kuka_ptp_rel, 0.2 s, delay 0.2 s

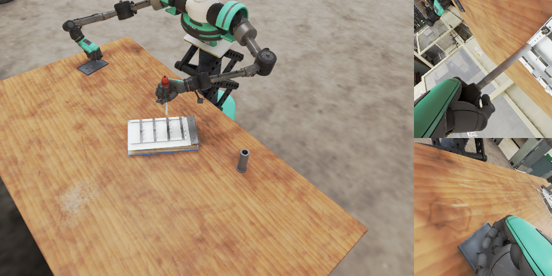R joints 72 47 -41 50 92 -110 -114, 544 -394 13, 2 1 -100, -41 91 0, 2, tips 17 34 106, 18 59 108, 6 43 74, -10 41 66, -21 39 60. L joints 73 69 -60 98 123 -17 -138, 695 265 194, 99 -1 -11, 2 99 16, 0, tips 35 -64 103, 20 -38 67, 5 -36 68, -9 -32 63, -22 -31 61. Torso joints 153. Base. Camera 1405 1048 1115, -55 -39 -74, -63 77 6

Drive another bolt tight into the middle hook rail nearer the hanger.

R: PTP_REL {A1 -0.07, A2 -0.07, A3 -0.03, A4 -0.09, A5 -0.04, A6 0.11, A7 -0.09}
R: GRIP(1.6)
L: PTP_REL {A1 0.04, A2 -0.01, A3 -0.04, A4 0.01, A5 -0.06, A6 0.01, A7 0.06}
